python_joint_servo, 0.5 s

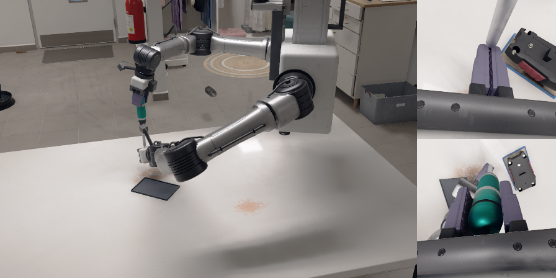R joints 94 7 -86 79 78 -93 -98, 586 44 274, 26 -5 -96, -18 -98 0, 32. L joints 70 38 -104 98 -19 -11 -87, 574 57 66, 54 -74 -39, -81 -59 0, 1. Torso joints 287. Base. Camera 62 1579 948, 16 -87 -46, -99 -17 -2
right.servo_j([1.640, 0.115, -1.509, 1.375, 1.358, -1.624, -1.709])
right.gripper.move(0.032)
left.servo_j([1.226, 0.666, -1.818, 1.704, -0.326, -0.190, -1.522])
left.gripper.move(0.001)
torso.move(0.287)
base.move(0.000, 0.000, 0.000)

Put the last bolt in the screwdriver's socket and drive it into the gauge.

right.servo_j([1.642, 0.144, -1.507, 1.400, 1.381, -1.556, -1.943])
right.gripper.move(0.000)
left.servo_j([1.228, 0.666, -1.819, 1.704, -0.325, -0.189, -1.522])
left.gripper.move(0.000)
